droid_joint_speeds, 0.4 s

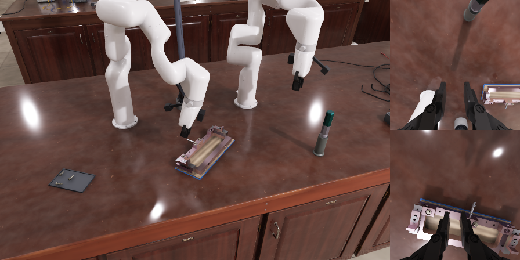R joints 74 6 -38 127 1 60 -20, 390 -97 124, -14 -17 -97, -83 56 2, 19. L joints 31 -35 -34 135 -19 75 -132, 390 395 269, 0 0 -100, 65 -76 0, 30. Camera 1365 -339 839, -78 23 -58, 28 96 0

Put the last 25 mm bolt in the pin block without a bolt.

[-0.27, -0.86, -0.37, 0.77, -0.58, -0.60, -0.93, 0.79, 0.00, 0.00, 0.00, 0.00, 0.00, 0.00, 0.00, 0.66]
